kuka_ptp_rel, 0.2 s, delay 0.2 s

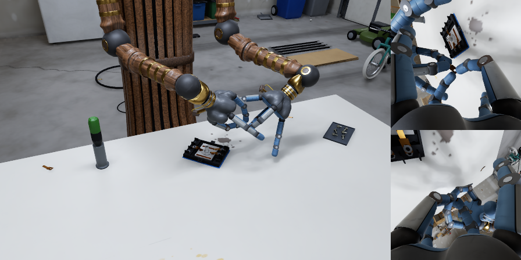R joints -18 2 -5 88 49 -72 -78, 520 159 134, 0 77 -63, -5 63 77, 0, tips 0 -9 178, 116 0 177, 0 8 178, -116 0 177. L joints -9 5 30 83 46 -104 -57, 540 177 110, 0 -77 -64, -76 41 -50, 7, tips 0 13 162, 121 0 175, 0 -13 162, -132 0 169. Torso joints 583. Base. Camera 1364 -362 745, -77 30 -56, 36 93 1

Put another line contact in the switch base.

L: GRIP(3.9)
L: SET_thumb({thumb_x 0.0, thumb_y 2.1, thumb_z 1.2})
L: SET_middle({middle_x 0.1, middle_y -5.3, middle_z 3.4})
